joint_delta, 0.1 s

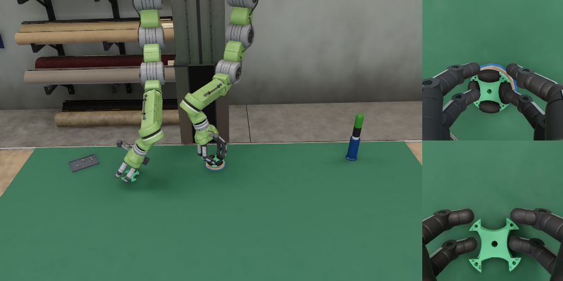R joints -4 18 21 36 114 105 -12, 525 -303 19, -11 -55 -83, -98 19 1, 37, tips 18 -27 131, 18 26 130, -18 26 130, -18 -26 130. L joints -28 8 20 66 117 127 -73, 480 69 59, 3 32 -95, 59 -77 -24, 30, tips 18 23 147, 18 -23 147, -18 -23 147, -18 23 146. Torso joints 781. Base. Camera 1722 96 963, -83 -3 -55, -1 100 -3

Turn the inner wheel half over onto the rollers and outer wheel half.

R500510485494508483514501t500500500i500500500m500499500r500501500 Lt500499500i500500500m500500500r500500500 B500500500
